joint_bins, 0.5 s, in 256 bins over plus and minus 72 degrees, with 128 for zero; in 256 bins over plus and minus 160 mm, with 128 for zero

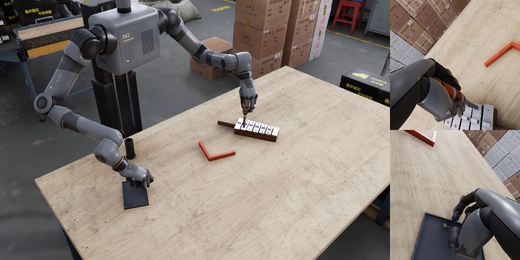R joints -13 46 -9 108 59 -50 -27, 460 -335 21, 1 2 -100, 81 58 2, 3, tips 17 33 107, 25 60 109, 6 44 75, -13 40 66. L joints 10 39 -14 113 43 -73 -1, 558 244 159, -2 2 -100, -86 50 3, 21, tips 17 -27 124, 25 -64 124, 6 -65 124, -14 -43 56. Torso joints 704. Base. Camera 1245 -891 991, -53 60 -59, 75 66 -1

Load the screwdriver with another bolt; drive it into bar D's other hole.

128 128 128 128 128 128 128 8 128 128 128 128 128 128 128 128 128 128 128 128 128 128 128 129 128 128 128 17 128 128 128 128 128 128 128 128 128 128 128 128 128 128 128 128
